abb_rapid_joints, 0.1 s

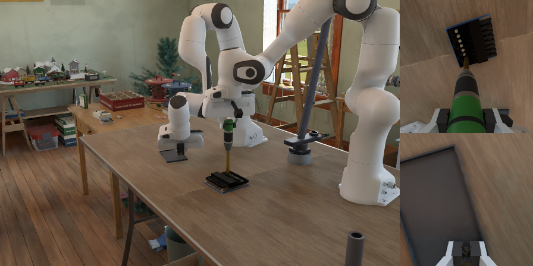R joints 1 17 9 150 -37 35 -16, 412 -316 32, -20 -34 -92, -87 49 1, 8. L joints 29 -2 23 138 0 43 -53, 363 -21 222, 2 0 -100, 97 -26 2, 35. Camera 1202 1146 635, -50 -82 -30, -85 52 -2
T_ROB_R: MoveAbsJ [0.8,17.4,8.8,149.7,-36.8,34.5,-16.4], vmax, fine, tool0;
T_ROB_R: g_MoveTo 7.9;
T_ROB_L: MoveAbsJ [28.9,-1.7,22.8,138.4,-0.3,42.5,-53.1], vmax, fine, tool0;
T_ROB_L: g_MoveTo 34.9;

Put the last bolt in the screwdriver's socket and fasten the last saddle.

T_ROB_R: MoveAbsJ [0.9,16.0,6.4,152.7,-49.1,28.3,-22.4], vmax, fine, tool0;
T_ROB_R: g_MoveTo 0.0;
T_ROB_L: MoveAbsJ [28.8,-1.1,22.7,138.9,-0.3,41.2,-53.2], vmax, fine, tool0;
T_ROB_L: g_MoveTo 0.0;
